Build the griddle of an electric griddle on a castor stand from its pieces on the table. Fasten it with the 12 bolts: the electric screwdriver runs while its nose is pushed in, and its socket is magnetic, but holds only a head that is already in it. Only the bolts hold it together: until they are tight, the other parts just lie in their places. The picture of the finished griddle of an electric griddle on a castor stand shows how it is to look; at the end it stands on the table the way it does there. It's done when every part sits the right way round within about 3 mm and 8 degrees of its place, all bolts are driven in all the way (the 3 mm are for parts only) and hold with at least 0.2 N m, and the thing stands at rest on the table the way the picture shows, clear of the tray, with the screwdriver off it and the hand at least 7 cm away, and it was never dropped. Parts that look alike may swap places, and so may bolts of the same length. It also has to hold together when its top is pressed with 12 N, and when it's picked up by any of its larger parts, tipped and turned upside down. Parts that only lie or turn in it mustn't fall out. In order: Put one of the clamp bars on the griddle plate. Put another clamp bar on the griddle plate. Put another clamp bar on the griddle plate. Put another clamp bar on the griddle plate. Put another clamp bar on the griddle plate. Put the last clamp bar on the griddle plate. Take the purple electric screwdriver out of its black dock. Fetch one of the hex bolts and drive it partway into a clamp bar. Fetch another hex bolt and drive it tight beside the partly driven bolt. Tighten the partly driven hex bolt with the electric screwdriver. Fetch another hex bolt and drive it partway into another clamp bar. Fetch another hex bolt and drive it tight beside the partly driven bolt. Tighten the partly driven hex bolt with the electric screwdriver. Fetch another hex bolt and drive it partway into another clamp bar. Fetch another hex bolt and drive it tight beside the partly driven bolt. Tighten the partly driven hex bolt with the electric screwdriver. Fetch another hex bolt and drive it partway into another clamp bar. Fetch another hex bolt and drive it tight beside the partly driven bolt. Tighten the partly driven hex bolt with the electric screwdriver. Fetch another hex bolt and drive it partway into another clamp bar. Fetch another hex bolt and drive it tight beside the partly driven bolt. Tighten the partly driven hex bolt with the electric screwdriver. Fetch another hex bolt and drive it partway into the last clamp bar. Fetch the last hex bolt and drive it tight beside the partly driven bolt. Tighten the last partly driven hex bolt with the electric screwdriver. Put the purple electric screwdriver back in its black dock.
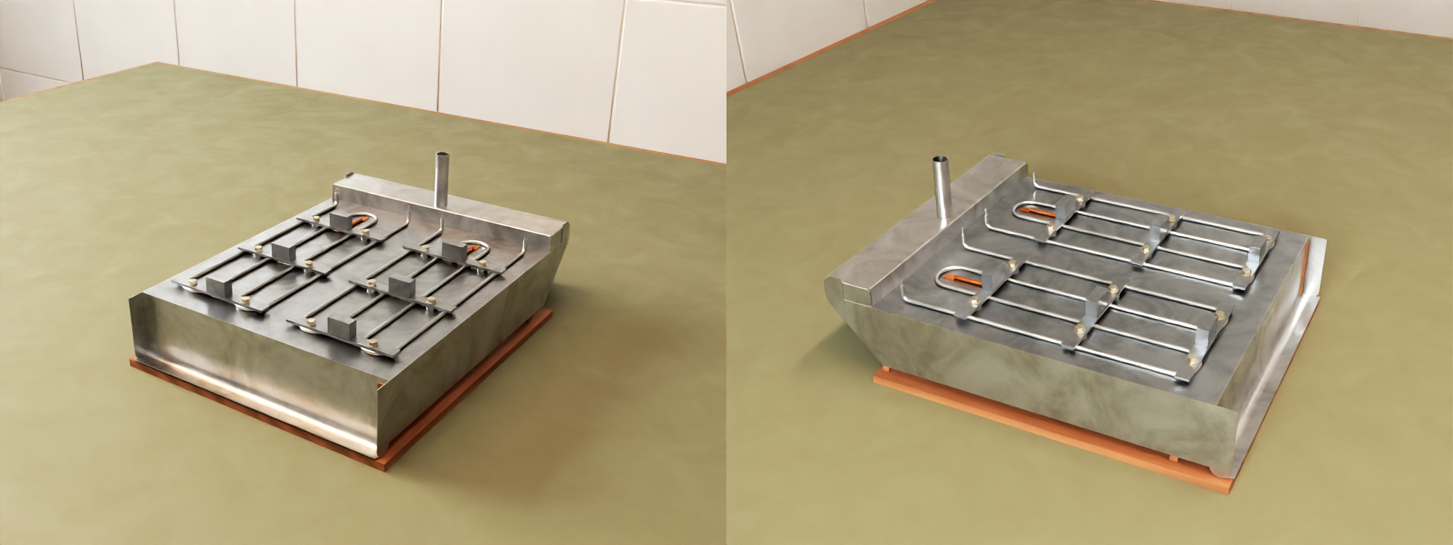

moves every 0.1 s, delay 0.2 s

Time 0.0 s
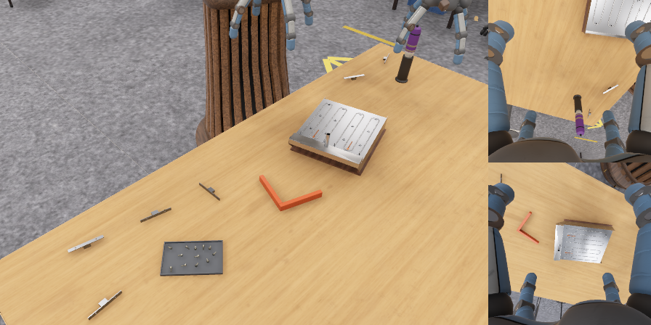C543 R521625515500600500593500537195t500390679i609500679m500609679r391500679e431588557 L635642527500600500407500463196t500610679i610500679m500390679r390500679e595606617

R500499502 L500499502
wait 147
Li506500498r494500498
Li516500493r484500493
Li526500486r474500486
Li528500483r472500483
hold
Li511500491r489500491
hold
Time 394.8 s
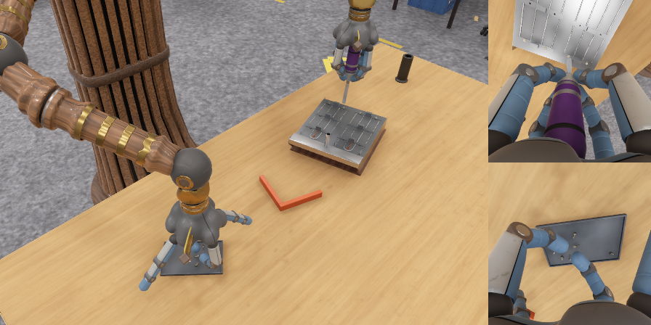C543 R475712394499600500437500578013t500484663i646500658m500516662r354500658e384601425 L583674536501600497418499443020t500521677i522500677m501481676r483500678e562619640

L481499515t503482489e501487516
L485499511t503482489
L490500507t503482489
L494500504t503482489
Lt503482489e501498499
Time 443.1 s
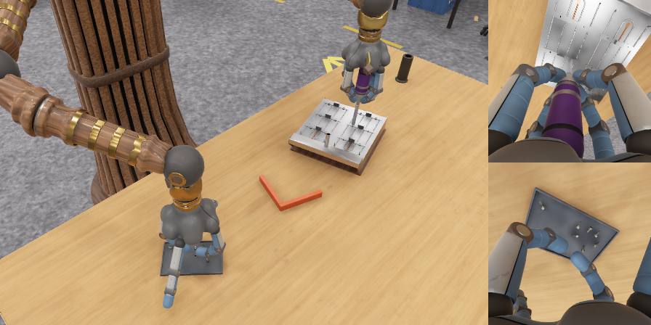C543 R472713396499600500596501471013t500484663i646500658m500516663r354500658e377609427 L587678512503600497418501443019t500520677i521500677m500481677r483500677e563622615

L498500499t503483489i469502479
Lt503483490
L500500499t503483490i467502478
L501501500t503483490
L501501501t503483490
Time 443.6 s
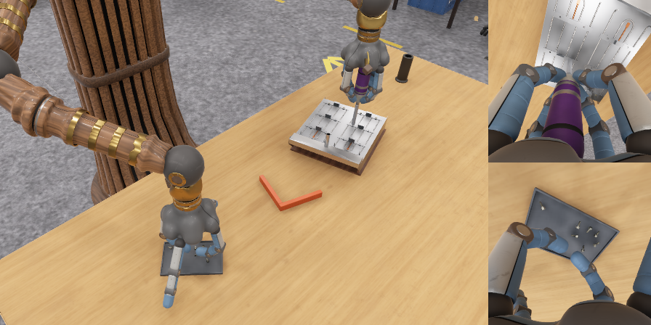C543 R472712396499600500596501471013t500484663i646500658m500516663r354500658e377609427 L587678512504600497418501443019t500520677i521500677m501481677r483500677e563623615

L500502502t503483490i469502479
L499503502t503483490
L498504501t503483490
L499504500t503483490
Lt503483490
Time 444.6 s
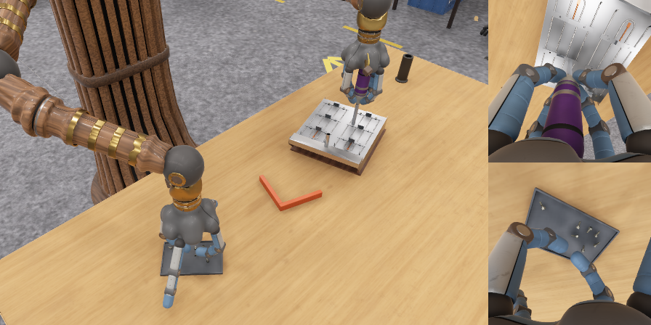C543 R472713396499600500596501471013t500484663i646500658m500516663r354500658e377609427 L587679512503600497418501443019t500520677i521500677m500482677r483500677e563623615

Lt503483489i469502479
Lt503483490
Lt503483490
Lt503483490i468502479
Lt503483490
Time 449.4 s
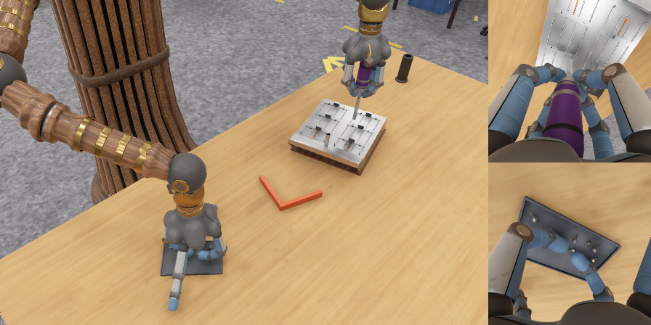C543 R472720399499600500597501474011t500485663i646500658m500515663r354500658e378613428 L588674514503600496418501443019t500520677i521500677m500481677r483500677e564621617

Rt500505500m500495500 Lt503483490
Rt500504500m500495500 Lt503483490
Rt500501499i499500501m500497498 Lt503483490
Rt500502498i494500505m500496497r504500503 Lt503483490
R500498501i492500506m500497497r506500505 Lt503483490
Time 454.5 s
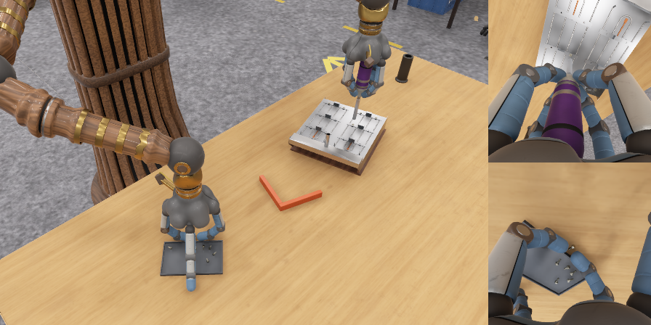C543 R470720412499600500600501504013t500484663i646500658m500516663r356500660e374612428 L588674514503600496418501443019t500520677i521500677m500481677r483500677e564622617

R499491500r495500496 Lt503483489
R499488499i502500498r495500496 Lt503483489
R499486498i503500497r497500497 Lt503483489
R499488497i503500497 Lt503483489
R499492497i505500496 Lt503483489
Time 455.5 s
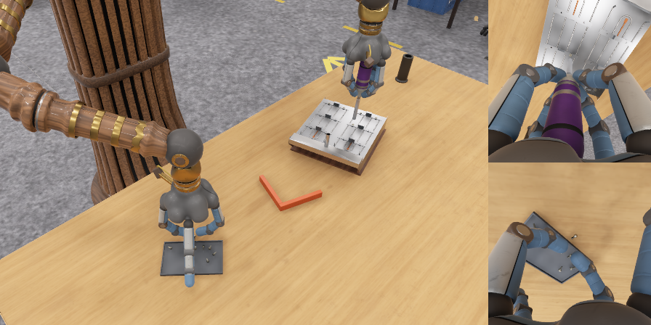C543 R470713410499600500600501504013t500484663i642500661m500516663r356500660e372609427 L588674514503600496418501443019t500520677i521500677m500481677r483500677e564622617

Lt503483489
Lt503483490
Lt503483490
Lt503483489
Lt503483489
Lt503483489
Lt503483489
Lt503483490
Lt503483490
Lt503483490
Lt503483489
Lt503483489
Lt503483489
Lt503483489e504490498
Lt503483490e507480500
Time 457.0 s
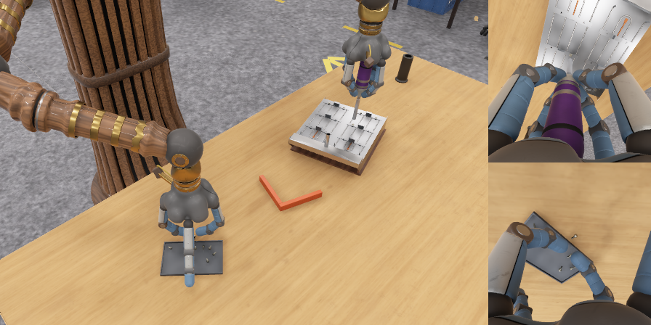C543 R470713410499600500600501504013t500484663i646500657m500516663r356500660e372608427 L588674514503600496418501443019t500520677i521500677m500481677r483500677e564622617

L499497501t503483490e509476501
Lt503483490e509476500
Lt503483489e508478500
Lt503483489
Lt503483489
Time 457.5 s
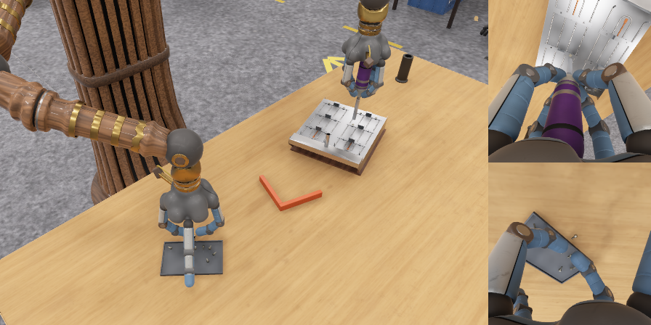C543 R470713410499600500600501504013t500484663i646500657m500516663r356500660e373608427 L587674513504600497418501443019t500520677i521500677m500481677r483500677e567612619

Lt503483490
Lt503483490
Lt503483490
Lt503483489
Lt503483489r520499488
Lt503483489
Lt503483490
Lt503483490
Lt503483490
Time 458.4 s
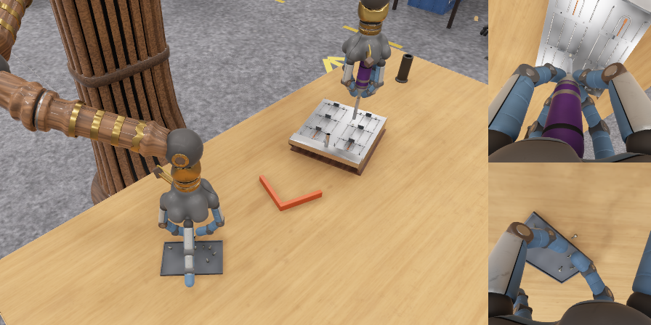C543 R470713410499600500600501504013t500484663i646500657m500516663r356500660e373608427 L587674513503600496418501443019t500520677i521500677m500482677r483500677e568609619

R499499500500499500500 Lt503483489
R498498499500495500500 L499494500t503483489
R497497498500489500500 L498489500t503483489e502493496
R494496494500480500500 L493481497498499500500t503483490
R491496490500472499500e499491497 L486475493496499500500t503483490
R489496489500466499500 L476473488494499500500t503483490
R488495489500463500500 L468475484493499500500t503483490e500500496
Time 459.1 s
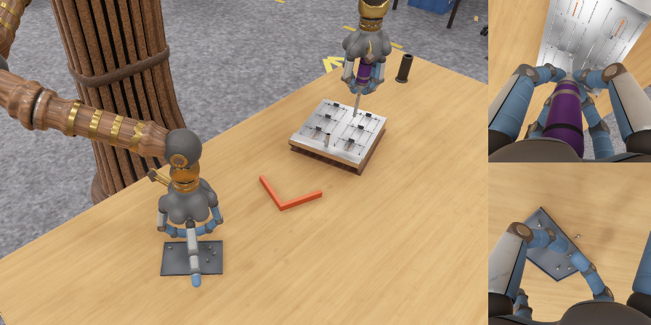C543 R469712409499600500598501521013t500484663i646500657m500516663r356500660e372607426 L587670513503600495418500443019t500520677i521500677m500482677r483500677e569607619

R489494489500462500500 L464483482492499500500t503483489
R489495489500462500500e498491498 L463490481490498499500t503483489e497511497
R489496490499463500500 L462497479489498500500t503483490
R489495490499465500500 L461501478489499500500t503483490e493521494
R489495490500464500500 L460504478489499500500t503483490
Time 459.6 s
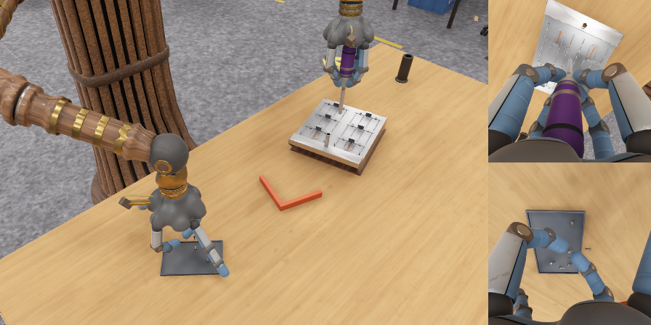C543 R463711402499600500561500579013t500484663i646500657m500516663r356500660e369601425 L570660503505598481419493441019t500520677i521500677m500482677r483501677e568610619

R489495489500463500500e498493499 L461506478489498500500t503483490e491523493
R489494489500462500500 L462508479489498501500t503483490
R489494489500462500500e499493499 L462509480489499500500t503483490e488525493
R489495489500465500500 L463510480490499500500t503483490
R491495490500469500500 L464512481490499500500t503483490e486527492
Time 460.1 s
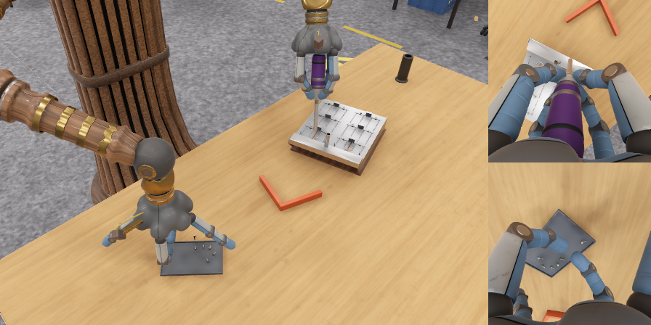C543 R457708396499600500495500600013t500484663i646500657m500516663r356500660e365596424 L549663490505592462422480441019t500520677i521500677m500482677r483501677e563622617

R493496493500476500500 L465513482490499500500t503483490
R496497496500485500500 L465513482490499501500t503483490e483527494
R498498498500493500500 L464514482489499501500t503483490
L463516482489499500500t503483490e478530493
L462517481490499500500t503483490
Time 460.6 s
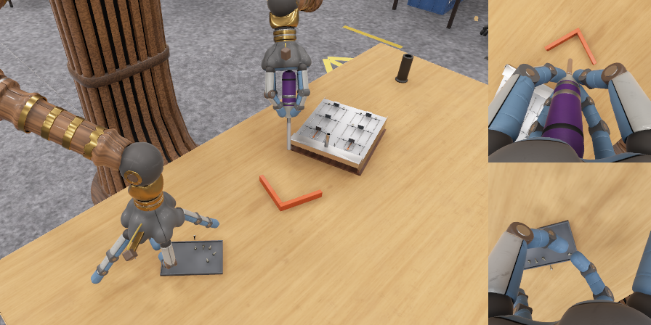C543 R453706391499600500446499584013t500484663i646500657m500516663r356500660e363594424 L529670478506584446423469444019t500520677i521500677m500482677r483501677e555637613

L463517480490499500500t503483490e474530492
L463519481489499501500t503483490e471530495
R500499502 L462520482489499501500t503483490
L462521482489499500500t503483490e466531496
L463522481489499500500t503483490
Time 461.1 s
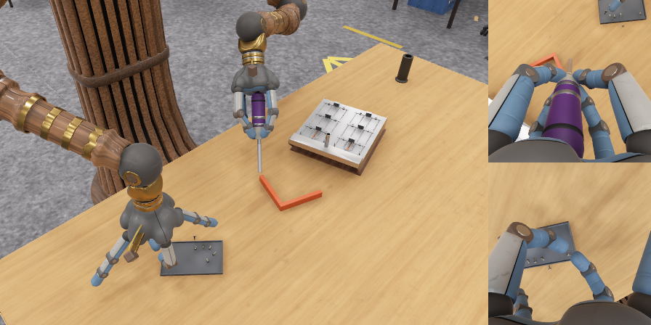C543 R453707391499600500444499583013t500484663i646500657m500516663r356500660e363594424 L509679466506572431425458449019t500520677i521500677m500482677r483500677e541654610

L463523480489499501500t503483490e463528496
L462523480489499501500t503483489
L462523480489499500500t503483489r520498488e458525495
L463523481490499500500t503483489
L466522484491500501500t503483490m503525483
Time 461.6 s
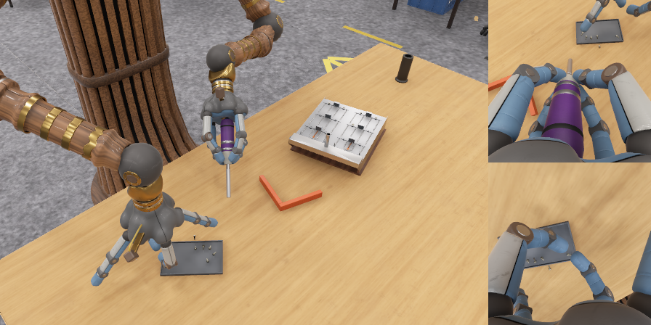C543 R453707391499600500444499583013t500484663i646500657m500516663r356500660e363594424 L488691454507557418427447457019t500520677i521500677m500481677r483500677e520670608

L469522487491500501500t503483490i467502477
L477520491493499500500t503483490
L484517494496500500500t503483490i468502478e462513502
L492511498498500500500t503483490
L498505501t503483490e483505502
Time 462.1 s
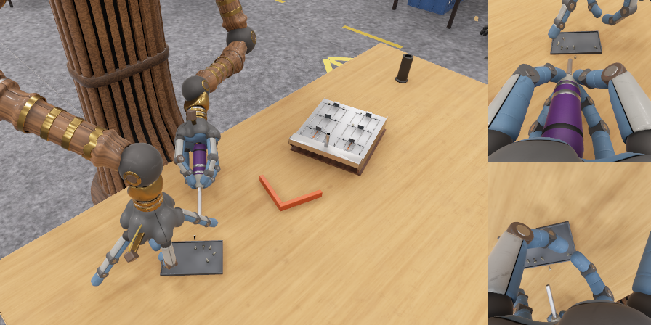C543 R453707391499600500444499583013t500484663i646500657m500516663r356500660e363594424 L471703445507543410428440465019t500520677i521500677m500481677r483500677e497681607

L500501502t503483490
Lt503483490
L501499502t503483490
Lt503483490
Lt503483490
Lt503483490
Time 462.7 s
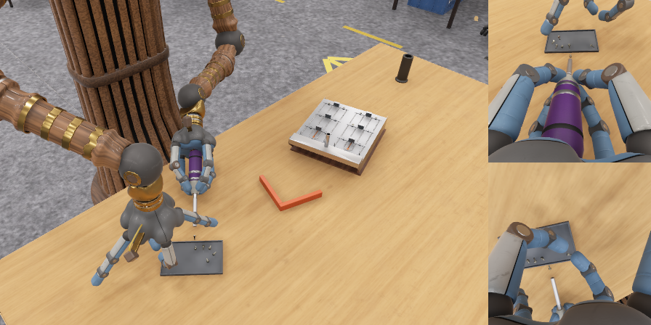C543 R453707391499600500444499583013t500484663i646500657m500516663r356500660e363594424 L469706444507541409428439467019t500520677i521500677m500481677r483500677e489684609

Lt503483490
Lt503483490
Lt503483490
Lt503483490
Lt503483490
Lt503483490
Lt503483490
Lt503483490
Lt503483490
Lt503483490
Lt503483490
Lt503483490
Lt503483490
Lt503483490
Lt503483490
Lt503483490
L500499501500501498500t503483490e495501498
L499499499500502495500t503483490
L498500497501502491500t503483490e486503495
L496502495501503488500t503483490e478504494
L497502495501503490500t503483489e478504495
L499501497501502494500t503483489e482503496
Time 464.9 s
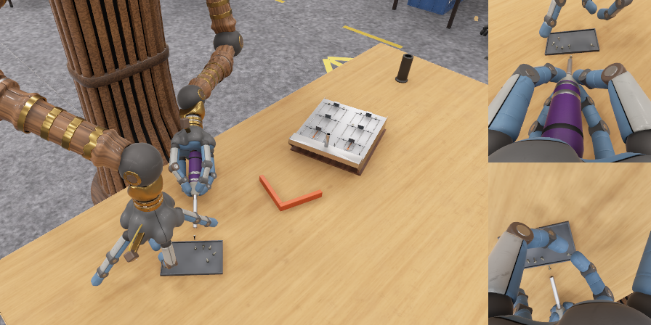C543 R453707391499600500444499583013t500484663i646500657m500516663r356500660e363594424 L468707442508541409423445468019t500520677i521500677m500481677r483500677e486684608

L500501499500501497500t503483490
L500500500t503483490
L501500500t503483490
L500500499t503483490
L500500499t503483490
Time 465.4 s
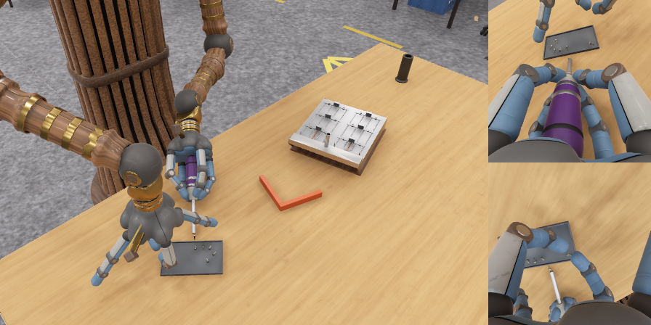C543 R453707391499600500444499583013t500484663i646500657m500516663r356500660e363594424 L468708439509541409416454471019t500520677i521500677m500481677r483500677e478686607

L500500499t503483490
L500500499t503483489
L500499499t503483489
L500499499t503483490i469501479
L501499499t503483490
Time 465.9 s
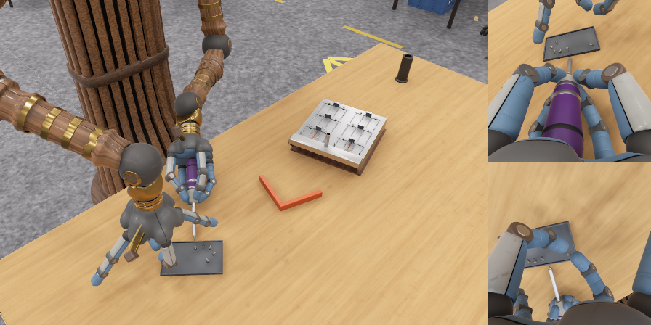C543 R453707391499600500444499583013t500484663i646500657m500516663r356500660e363594424 L468709438509540409416454471019t500520677i521500677m501481677r483500677e477686605

Lt503483490i468501478
L500499501t503483490
Lt503483490
L501499500t503483490
Lt503483490
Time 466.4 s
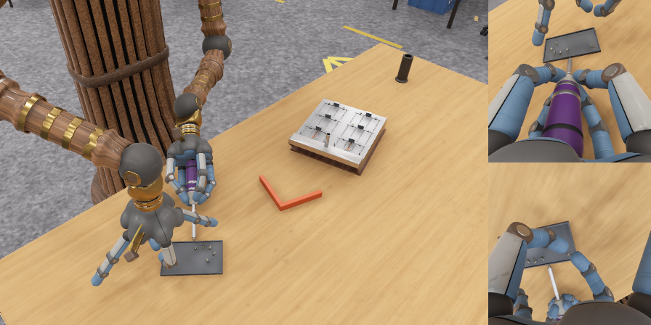C543 R453707391499600500444499583013t500484663i646500657m500516663r356500660e363594424 L468709436509540409416454471019t500520677i521500677m500481677r483500677e477685604

L500499500t503483489i467502477
L500499500501502495500t503483490i468502478
L501499500501505490500t503483490
L501499500500502495500t503483490
L501499500500497506500t503483490r520499488
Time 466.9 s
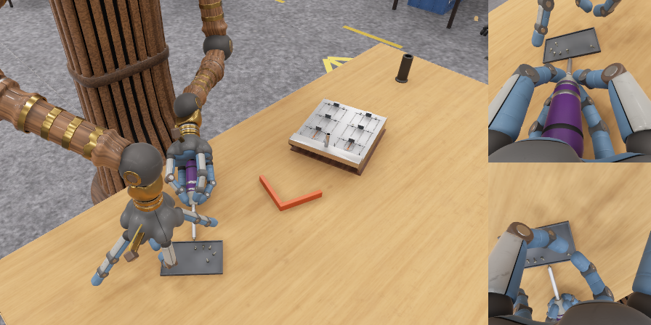C543 R453707391499600500444499583013t500484663i646500657m500516663r356500660e363594424 L468709436510541409415457471019t500520677i521500677m500481677r483500677e478685603

L500499501499494513500t503483490
L499499501499493514500t503483490
L499500501500497506500t503483490
L500500501500503494500t503483490i469501479e499500499
L500500502500505492500t503483490
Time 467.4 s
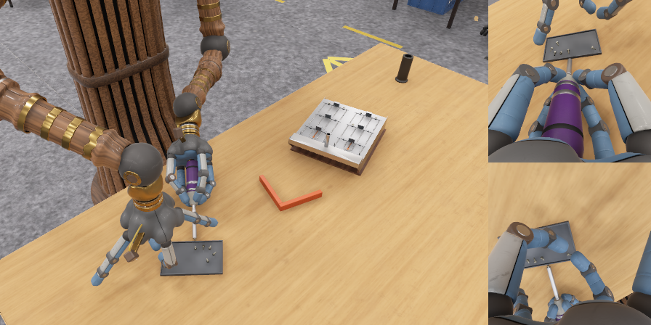C543 R453707391499600500444499583013t500484663i646500657m500516663r356500660e363594424 L468709436510541410421448467019t500520677i521500677m500481677r483500677e475686603

L499498503t503483490i468502478e499500500
L499497505501501499500t503483490
L499495507t503483490
L500496510t503483489e475502507
L500497511t503483489
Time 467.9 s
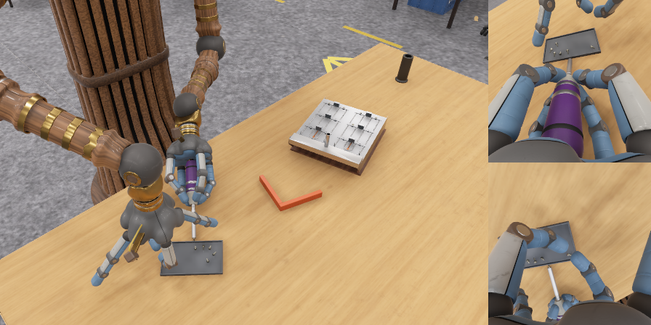C543 R453707391499600500444499583013t500484663i646500657m500516663r356500660e363594424 L468709436510541409416454470019t500520677i521500677m500481677r483500677e471686604

L499495511t503483489e445499505
L499493511t503483490
L499494511t503483490
L500497509t503483490
L500498506t503483489
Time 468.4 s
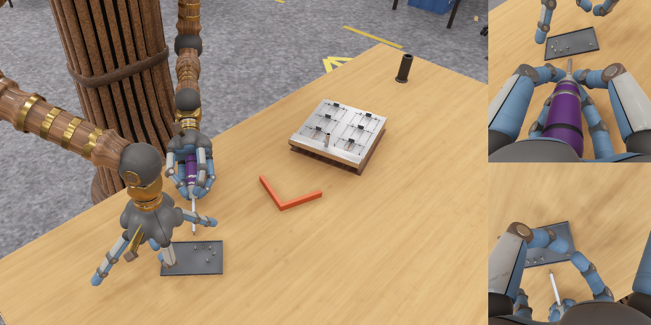C543 R453706391499600500444499583013t500484663i646500657m500516663r356500660e363594424 L467707440509541409416454471019t500520677i521500677m500481677r483500677e450686608

L501498504500500500500t503483489
Lt503483489
Lt503483490
Lt503483490
Lt503483490
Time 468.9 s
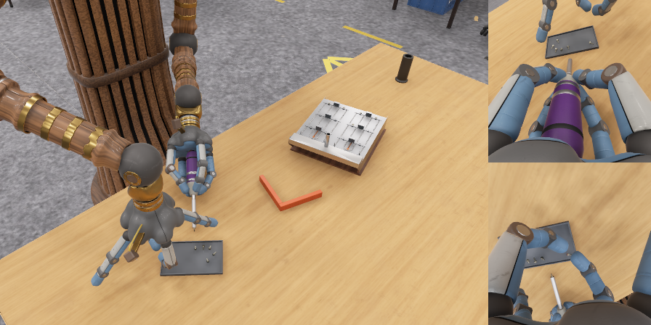C543 R453707391499600500444499583013t500484663i646500657m500516663r356500660e363594424 L467706442509541409416454471019t500520677i521500677m500481677r483500677e446686610

Lt503483490
Lt503483489
Lt503483489
Lt503483489
Lt503483490
Lt503483490
Lt503483490
Lt503483490
Lt503483490
Lt503483490
Lt503483490
Lt503483490
Lt503483490
Lt503483490
Lt503483490
Lt503483490
Lt503483490
Lt503483490
Lt503483490
Lt503483490
Lt503483490
Lt503483490
Lt503483490
Lt503483490
Lt503483490i469501479
Lt503483490
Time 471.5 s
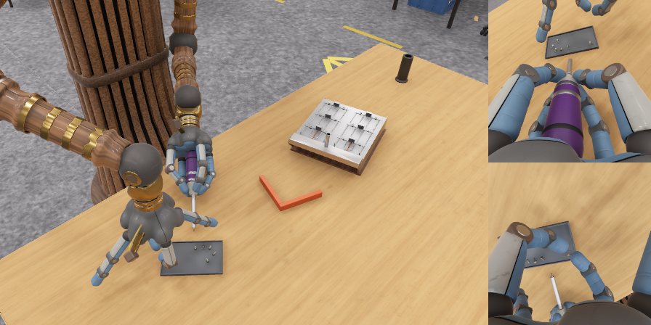C543 R453707391499600500444499583013t500484663i646500657m500516663r356500660e363594424 L467706442509541409416454471019t500520677i521500677m500481677r483500677e446686610

Lt503483489i468502478
Lt503483489
Lt503483489
Lt503483490
Lt503483490
Lt503483490
Lt503483490i469501479
Lt503483490
Lt503483489i468502478
Lt503483489
Lt503483489
Lt503483490
Lt503483490
Lt503483490i469502479
Lt503483490
Lt503483489
Lt503483489i468501478
Lt503483490
Lt503483490
Lt503483490
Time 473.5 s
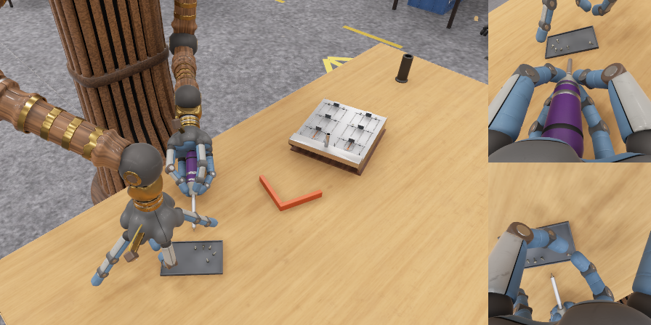C543 R453707391499600500444499583013t500484663i646500657m500516663r356500660e363594424 L467706442509541409416454471019t500520677i521500677m500481677r483500677e446686610

Lt503483490
Lt503483490
Lt503483490
Lt503483490i469502479
L501498503t503483490
R504499503499501500500 L505496505501500500500t503483489i468502478
R509500504499503500500 L511493508503500500500t503483489
R516502507500506500500 L523488512506500500500t503483489
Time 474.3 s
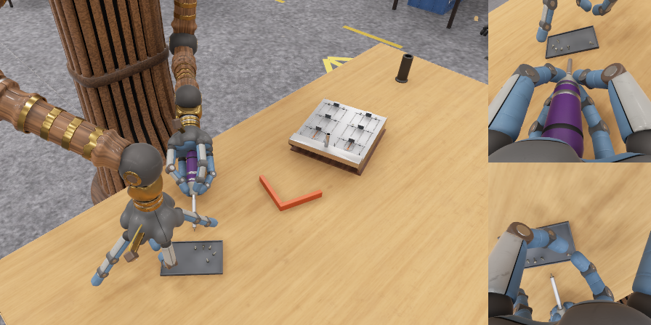C543 R453707391499600500445499583013t500484663i646500657m500516663r356500660e363594424 L468706443510541409416454470019t500520677i521500677m500481677r483500677e445686610

R522503509500508500500e522505500 L534484516508500501500t503483490
R527504510500508500500 L539481519510500501500t503483490
R528503509500509500500 L542479521510500501500t503483490
R529503510500509500500 L541476522511500501500t503483490i469502479
R529502510499509500500e529506502 L541474522511500500500t503483490
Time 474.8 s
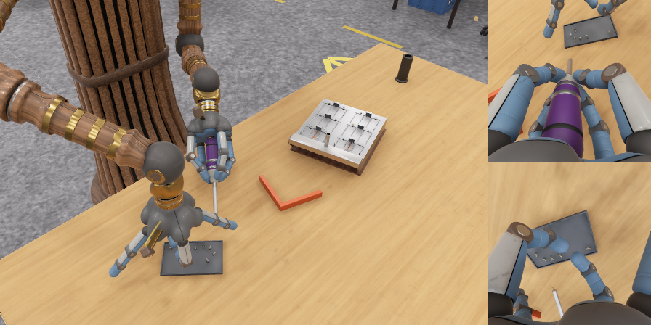C543 R464709394499600501456499590013t500484663i646500657m500516663r356500660e372596424 L483699450509553416416458465019t500520677i521500677m500481677r483500677e452686609

R529502510499509500500 L542474521511500500500t503483489i468501478
R528503510499509500500 L543474521511500501500t503483489
R526503510500509499500 L543473521511500501500t503483489
R523504509500508499500e524506506 L542474521511500501500t503483490r520498488e563482491
R516502506499505500500 L541473520510500501500t503483490
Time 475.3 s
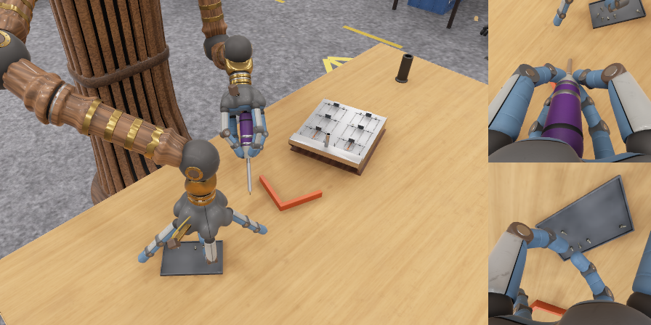C543 R480711399499600500473499596013t500484663i646500657m500516663r356500660e386600425 L506687461509568427417465457019t500520677i521500677m500481677r483500677e478686605

R510500504499503500500 L543473520511500501500t503483490i469502479e560477490
L543475521511500501500t503483490e559475490
L544476522511500501500t503483489
L545476523512500501500t503483489i468502478
L546476524512500501500t503483489e549470493
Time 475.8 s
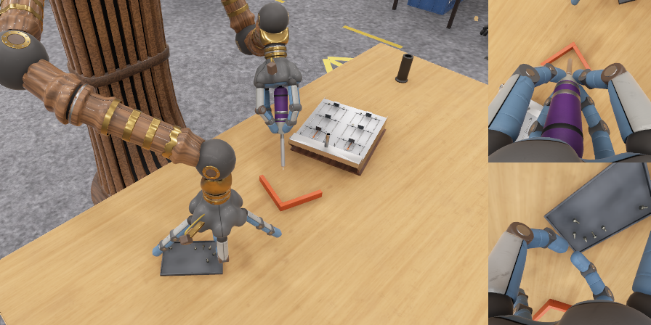C543 R487712401499600500480500598013t500484663i646500657m500516663r356500660e394601427 L529675472508581441417473451019t500520677i521500677m500481677r483500677e507676600

L545478522511500501500t503483490i469501479
L543481520511500501500t503483490
L541484520511500501500t503483490e535471495
L540486521510500500500t503483490e534470500
L541489521510500500500t503483490e540463508
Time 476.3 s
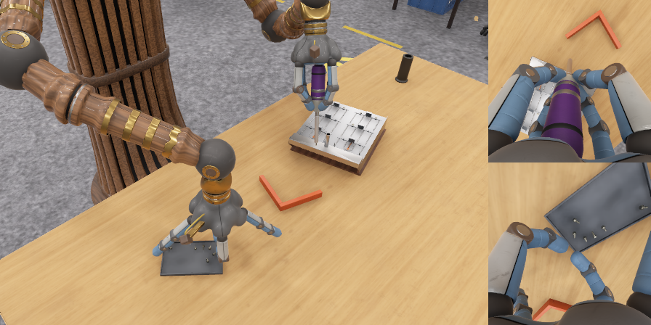C543 R487712401499600500480500598013t500484663i646500657m500516663r356500660e394601427 L553665483506591459418482447019t500520677i521500677m500481677r483500677e530662596

L541493522511500501500t503483490e545455515
L542497522511500501500t503483490e545450519
L542501521510500501500t503483490e540448519
L542505522510499501500t503483489e533451516
L539508522509499501500t503483489e521465508
